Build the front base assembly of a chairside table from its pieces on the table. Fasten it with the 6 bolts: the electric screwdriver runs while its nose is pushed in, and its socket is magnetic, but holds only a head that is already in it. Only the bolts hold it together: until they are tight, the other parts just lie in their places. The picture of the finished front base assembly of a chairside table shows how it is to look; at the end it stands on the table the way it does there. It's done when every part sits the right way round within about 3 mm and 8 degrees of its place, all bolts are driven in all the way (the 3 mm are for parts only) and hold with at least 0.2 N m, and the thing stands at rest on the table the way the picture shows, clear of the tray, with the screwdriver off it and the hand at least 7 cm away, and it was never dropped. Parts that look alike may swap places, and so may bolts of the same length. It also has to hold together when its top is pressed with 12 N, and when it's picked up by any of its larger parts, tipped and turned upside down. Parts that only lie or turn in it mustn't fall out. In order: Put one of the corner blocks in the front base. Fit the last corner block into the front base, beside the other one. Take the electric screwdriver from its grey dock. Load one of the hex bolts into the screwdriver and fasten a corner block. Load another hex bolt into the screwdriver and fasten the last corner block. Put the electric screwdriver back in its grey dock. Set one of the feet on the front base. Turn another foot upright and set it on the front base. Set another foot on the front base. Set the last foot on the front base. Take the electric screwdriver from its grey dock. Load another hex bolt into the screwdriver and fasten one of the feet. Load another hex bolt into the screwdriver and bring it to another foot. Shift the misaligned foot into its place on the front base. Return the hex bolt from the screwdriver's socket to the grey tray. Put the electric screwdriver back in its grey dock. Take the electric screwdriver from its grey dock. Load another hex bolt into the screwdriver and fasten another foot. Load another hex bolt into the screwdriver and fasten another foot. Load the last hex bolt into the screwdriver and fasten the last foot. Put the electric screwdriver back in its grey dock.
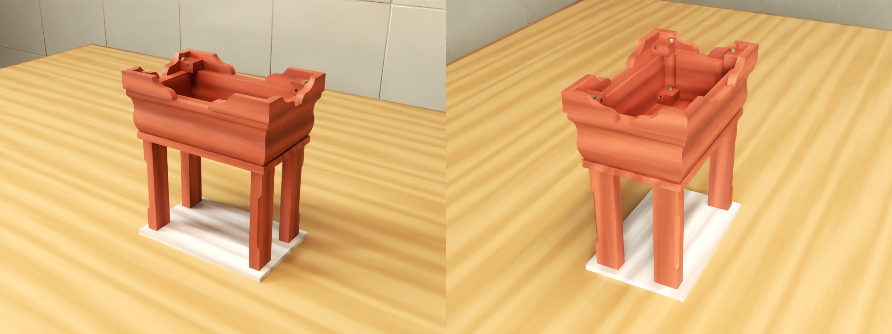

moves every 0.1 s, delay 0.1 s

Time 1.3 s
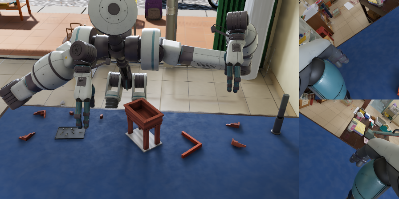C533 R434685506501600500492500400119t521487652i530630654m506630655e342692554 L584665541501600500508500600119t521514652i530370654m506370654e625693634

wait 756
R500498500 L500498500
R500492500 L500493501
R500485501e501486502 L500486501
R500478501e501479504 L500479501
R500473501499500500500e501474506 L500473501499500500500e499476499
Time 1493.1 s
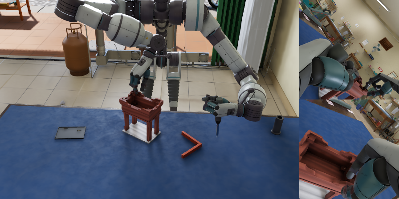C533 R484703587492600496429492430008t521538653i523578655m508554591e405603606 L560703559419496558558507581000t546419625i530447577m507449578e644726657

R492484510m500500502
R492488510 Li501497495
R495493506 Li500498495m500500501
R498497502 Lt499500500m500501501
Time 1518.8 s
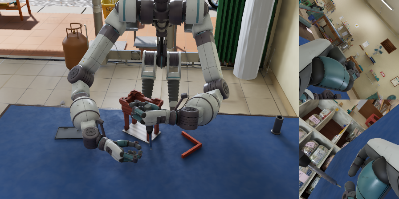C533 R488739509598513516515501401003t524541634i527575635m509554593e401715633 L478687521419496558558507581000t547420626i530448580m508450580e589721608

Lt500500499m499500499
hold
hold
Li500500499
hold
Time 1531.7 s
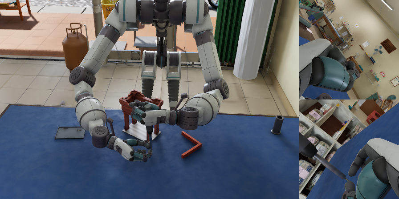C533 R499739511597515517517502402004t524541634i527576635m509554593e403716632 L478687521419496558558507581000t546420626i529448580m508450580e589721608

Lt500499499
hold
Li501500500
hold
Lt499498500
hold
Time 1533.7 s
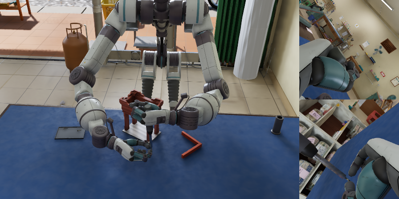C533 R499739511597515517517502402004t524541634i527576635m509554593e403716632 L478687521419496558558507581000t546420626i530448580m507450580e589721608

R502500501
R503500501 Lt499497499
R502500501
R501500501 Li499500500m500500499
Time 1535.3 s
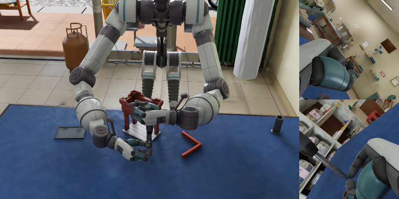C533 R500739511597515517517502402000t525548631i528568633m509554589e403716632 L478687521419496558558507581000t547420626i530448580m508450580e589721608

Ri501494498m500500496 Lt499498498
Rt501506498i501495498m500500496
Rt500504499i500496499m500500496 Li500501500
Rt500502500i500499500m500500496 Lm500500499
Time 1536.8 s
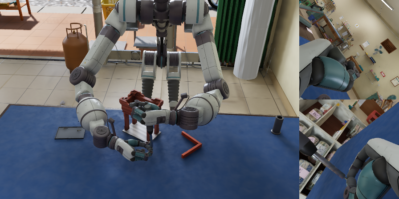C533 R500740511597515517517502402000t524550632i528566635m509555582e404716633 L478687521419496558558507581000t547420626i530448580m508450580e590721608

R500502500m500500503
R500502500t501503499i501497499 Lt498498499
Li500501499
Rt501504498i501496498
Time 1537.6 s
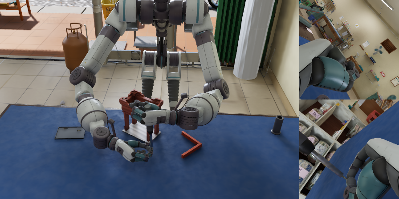C533 R500741511597515517517502402000t524550633i528566635m509555584e404716632 L478687521419496558558507581000t546420626i530448580m508450580e590721608

Rt500503499m500500501 Lm499500499
Rm500500502
Ri500497498 Lt500497499
Rt501504498i501496498
Ri501495498m500500499
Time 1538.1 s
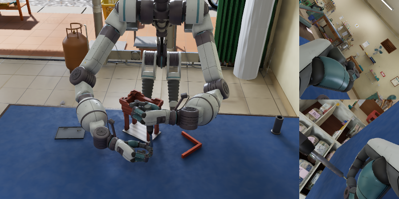C533 R500741511597515517517502402000t524550633i528566635m509555585e404716632 L478687521419496558558507581000t547420627i530448580m507450580e589721608

Rt501505498m500500498
Ri501495497 Lt499497498
Rt501506497i501494497m500500498
Rt501507496i501493496m500500498 Lm500499500
Rm500500498 Lt500499499i501500500
Rt501508496m500500498
Lt500500499
Rt501505497i501495497 Lt499499499i500500499m500500499
Rt501503499i501497499m500500501
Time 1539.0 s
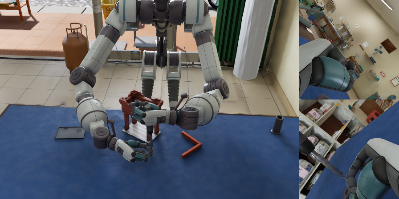C533 R500741511597515517517502402000t524550633i528566635m509555581e404716632 L478687521419496558558507581000t547421626i530448580m507450580e590721608

Rm500500503
Ri500497498
Rt501504498i500496498 Lm500500499
Rt501505497i501495497 Lt499498499
Rt501506497
Ri501494497m500500499 Li499500500
Rt501506497
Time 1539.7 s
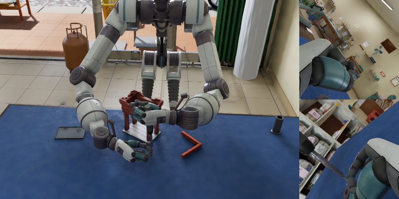C533 R500741511597515517517502402000t524551633i528566635m509555583e404716632 L478687521419496558558507581000t546420626i529448580m507450580e589721608

Rt501507497i501493496m500500498
Rm500500498
Rt502508496i502492495 Lt499498498
Rt502509496m500500498 Li501500499
Ri502491495
Rm500501498 Lt499498499
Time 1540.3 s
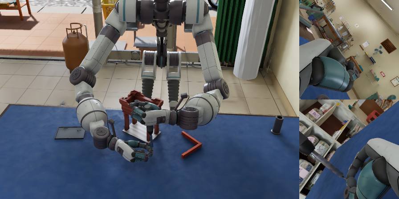C533 R500741511597515517517502402000t524551633i529566635m509555580e404716632 L478687521419496558558507581000t546420626i530448580m507450580e589721608

hold
hold
Lm501500499
hold
Rm500500499 Lt499497499
Lm500500499
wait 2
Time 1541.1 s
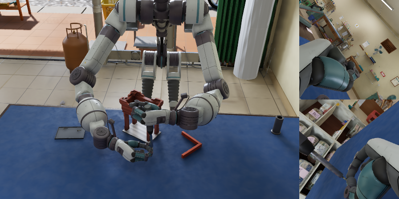C533 R500741511597515517517502402000t524551633i529565635m509556578e404716632 L478687521419496558558507581000t546420626i530448580m507450580e589721608

hold
Lt499498498
Lm499500499
hold
Lt499497498
hold
hold
hold
Lt499498498
hold
Li500501499m501500500
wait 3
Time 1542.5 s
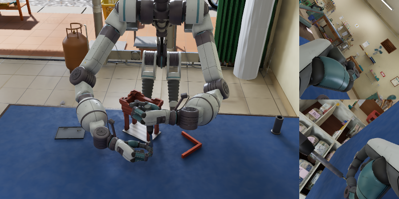C533 R500741511597515517517502402000t524551633i529565635m509556578e404716632 L478687521419496558558507581000t546420626i530448580m508450580e589721608

hold
Lm500499499
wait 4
Lm499500499
hold
hold
Lt500497498
hold
Li499500500
Lt499497498
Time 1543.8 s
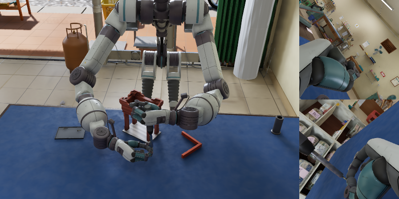C533 R500741511597515517517502402000t524551633i529565635m509556578e404716632 L478687521419496558558507581000t547420626i530448580m507450580e589721608

Lm501500499
hold
Li501500499
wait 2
Lt499498499i500501500
hold
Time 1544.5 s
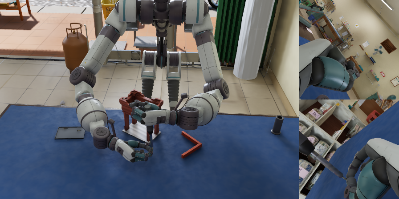C533 R500741511597515517517502402000t524551633i529565635m509556578e404716632 L478687521419496558558507581000t547420626i530448580m508450580e589721608

hold
Lm500500499
hold
hold
Li500501499
Lm499500499
hold
Li501500499
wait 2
Lm501500500
hold
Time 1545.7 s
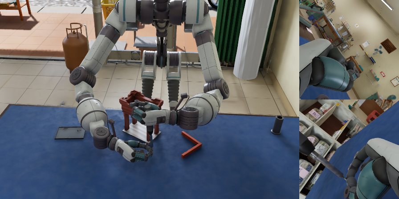C533 R500741511597515517517502402000t524551633i529565635m509556578e404716632 L478687521419496558558507581000t547420626i530448580m507450580e589721608

hold
Li500500499
Lm500500499
Lt498497498
hold
hold
Li500501500
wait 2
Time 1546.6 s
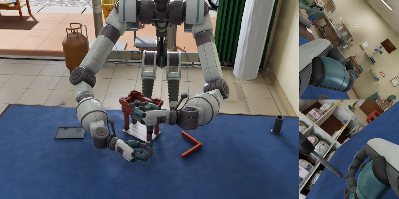C533 R500741511597515517517502402000t524551633i529565635m509556578e404716632 L478687521419496558558507581000t546420626i530448580m508450580e589721608

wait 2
Li499500499
hold
Li500500499m499499499
Rt501505497i500495497m500499503 Lt499497498
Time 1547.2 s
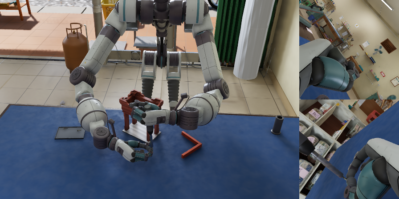C533 R500741511597515517517502402000t524551633i529565635m509556578e404716632 L478687521419496558558507581000t546420626i529448580m508450580e589721608

Rt500496499i499503499m500499507
Rt500490500i498510500m500499512 Lm500500499
Rt500490501i498510501m499501509
Ri498507501m499500507 Lt500498498
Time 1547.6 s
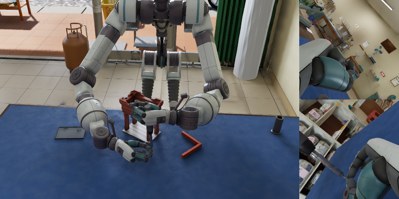C533 R500741511597515517517502402000t524544633i527573635m509555589e404716632 L478687521419496558558507581000t546420626i530448580m507450580e589721608

Ri499503500 Lm501500499
hold
hold
hold
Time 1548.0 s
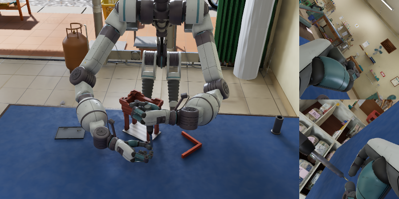C533 R500741511597515517517502402004t524540633i526576635m508554592e404716632 L478687521419496558558507581000t547420626i530448580m508450580e589721608

hold
R501499501
R503497502
R504497502 Li501501500
R504497501
R503498500
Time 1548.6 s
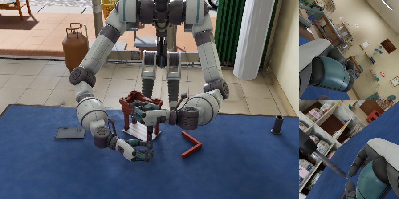C533 R502740512597515517517502402004t524540633i526576635m508554592e404716632 L478686521419496558558507581000t547420626i530448580m508450580e589721608

R503498501
R502499501
hold
R500499500
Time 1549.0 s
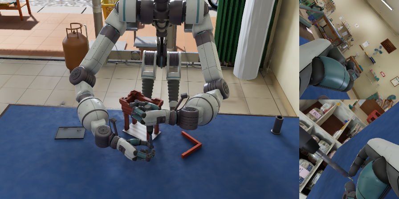C533 R503740512597515517517502402004t524540633i526576635m508554592e404716632 L478687521419496558558507581000t547420626i530448580m508450580e589721608

Rt500502500i500498500 Lt498497499i500500499m499501499
Rt501504499
Rt501506498i501496498m501500497 Li499500499
Rt501508497i501493497m501500496 Lm500500499
Rt501509496i501492496m500500496
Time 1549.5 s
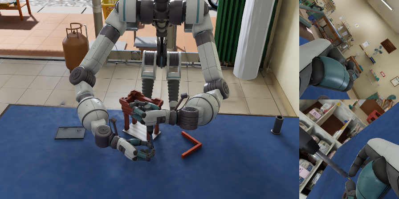C533 R503740512597515517517502402000t524545632i527573634m509554591e403716632 L478687521419496558558507581000t546420627i530448580m507451580e589721608

Ri501494498m500500496 Lt499497498
Rt500504499m500500496 Lm501499500
Rt499494504i499504504m500499504 Lt499497497
Rt500497502i500502502m500500506 Li501501499
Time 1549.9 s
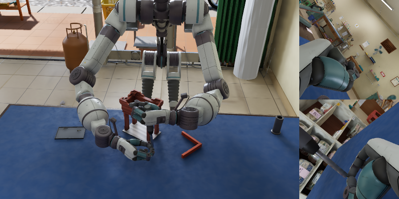C533 R503740512597515517517502402000t525550630i528568633m509555586e404716632 L478687521419496558558507581000t546420627i529448580m508450580e589721608

Rt500499501i500500501m500500503
Rt500503499i500497499m500501498 Lm500500499
Ri500496499m500500496
Rt500504499m500500496
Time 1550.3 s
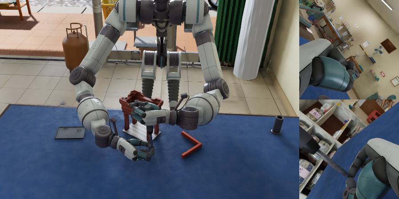C533 R503740512597515517517502402000t524548632i527569634m509554589e404716632 L478687521419496558558507581000t546420626i530448580m508450580e589721608

Ri501496498m500500496
Rt501505498i501496498
Rt501505498i501495498m500500497 Lt499498498
Rt501506498i501495498
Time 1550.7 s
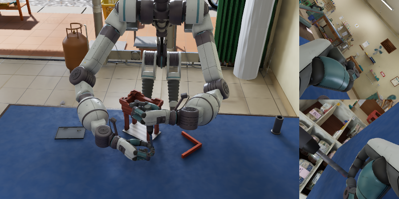C533 R503740512597515517517502402000t524550632i528568634m509555585e403716632 L478687521419496558558507581000t546420626i530448580m508450580e589721608

Rt501506497i501494497m500501498 Lm499500499
Rt501507497i501493497m500501498
Rm500501498
Rt501508496i501492496m500500498 Lm500500499
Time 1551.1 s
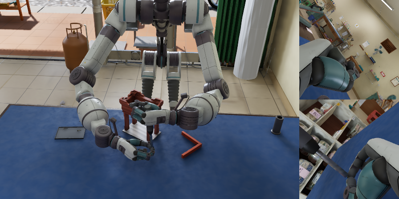C533 R503740512597515517517502402000t524551632i528567634m509555582e403716632 L478687521419496558558507581000t546420626i530448579m507450580e590721608

Rt501506497i501494497m500500498 Lt500497499
Rt501503499i501496498m500499500
Rt500501500i500499499m500499502
Rm500499504 Lt499499499
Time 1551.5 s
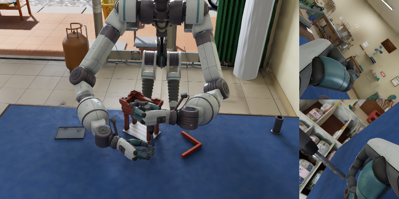C533 R503740512597515517517502402000t524552632i528566634m509555580e404716632 L478687521419497558558507581000t547420626i530448580m507450580e590721608

R500501500m500500504 Lt499499499i499500500m501499499
Rm500500504 Lt499500500
R500502501t501501500
R500502501 Lt500499499
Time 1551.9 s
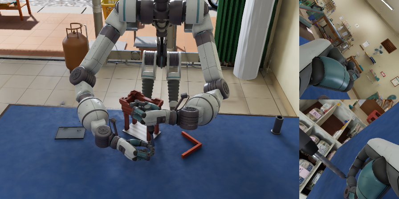C533 R503740512597515517517502402000t524552632i528567634m509554585e404716632 L478687521419496558558507581000t547421627i529448580m508450580e590721608

R500503501 Li501500499
R500502500
R500503500 Lt499498499m500500499
hold
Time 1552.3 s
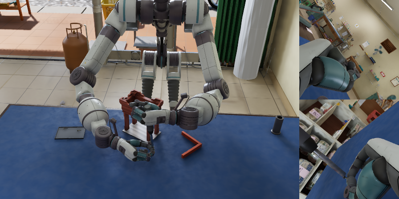C533 R503741512597515517517502402000t524552632i528567634m509554586e404716632 L478687521419496558558507581000t547421626i530448580m508450580e589721608

R500501500
Lm499500499
hold
hold
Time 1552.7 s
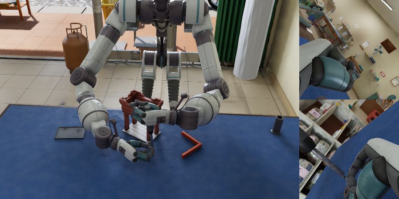C533 R503741512597515517517502402000t524552632i528567634m509554586e404717633 L478687521419496558558507581000t547421626i530448580m507450580e589721608

Lt499498498
Lm500500499
Lt499497498
hold
hold
hold
Lm501500499
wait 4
Lt498498499
hold
Lm499500499
hold
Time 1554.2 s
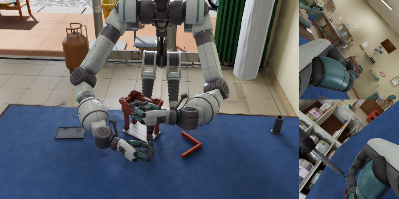C533 R503741512597515517517502402000t524552632i528567634m509554586e404717632 L478687521419496558558507581000t546420626i530448580m508450580e589721608

Lt499497499
hold
hold
Lt499497498
hold
hold
Lt499497497m501500499
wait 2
Ri500498499
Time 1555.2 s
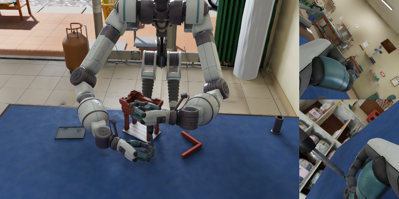C533 R503741512597515517517502402000t524552632i528567635m509554586e404717632 L478687521419496558558507581000t546420626i530448580m508450580e589721608

hold
Li499500500
Lm499500499
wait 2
Li501501499
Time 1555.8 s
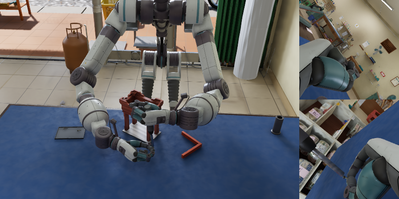C533 R503741512597515517517502402000t524552632i528567635m509554586e404717632 L478687521419496558558507581000t546420626i529448580m507450580e589721608

hold
hold
hold
Lm501500500
hold
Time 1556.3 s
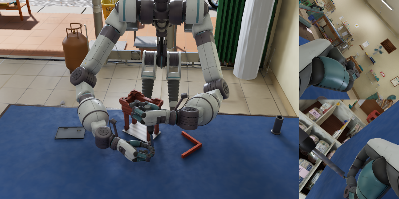C533 R503741512597515517517502402000t524552632i528567635m509554586e404717632 L478687521419496558558507581000t546420626i530448580m507450580e589721608

hold
Lm500500499
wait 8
Lt500498498
hold
Lm499500498
Lt499498499
hold
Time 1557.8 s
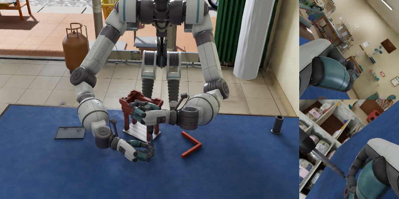C533 R503741512597515517517502402000t524552632i528567635m509554586e404717632 L478687521419496558558507581000t547420626i530448580m507450580e589721608

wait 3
Lm501500499
Li500500499
Lm501499499
Lt498497499
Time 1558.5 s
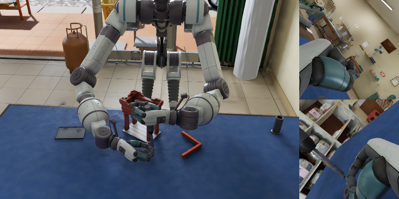C533 R503741512597515517517502402000t524552632i528567635m509554586e404717632 L478687521419496558558507581000t547420626i530448580m508450580e589721608

hold
Lm500500499
Lt499497498
hold
Lm499500499
Lt499497497
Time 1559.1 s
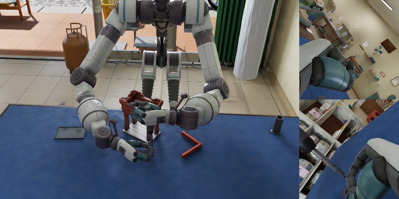C533 R503741512597515517517502402000t524552632i528567635m509554586e404717632 L478687521419496558558507581000t546420627i530448580m508450580e589721608

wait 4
Lm501500499
hold
hold
Li501501499
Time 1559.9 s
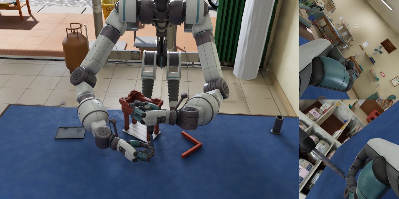C533 R503741512597515517517502402000t524552632i528567635m509554586e404717632 L478687521419496558558507581000t546420626i530448580m508450580e589721608

Lt499498498
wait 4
Lt499497499m499500499
hold
hold
Li499500500
